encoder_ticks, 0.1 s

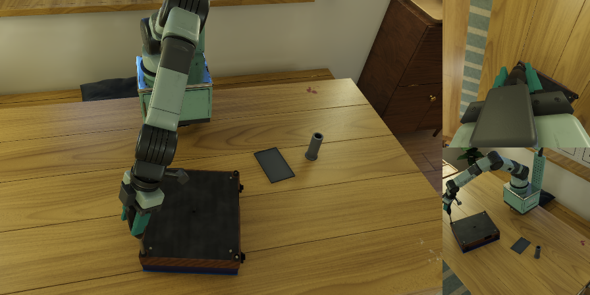R joints -12 49 -29 78 4 45 55, 613 -158 258, 17 -33 -93, -90 -44 -1, 38. Camera 1063 -76 973, -66 17 -73, 20 98 5
1914,2600,1714,2935,2098,2560,2675,38

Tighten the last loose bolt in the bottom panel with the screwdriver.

1904,2575,1726,2932,2086,2571,2643,0
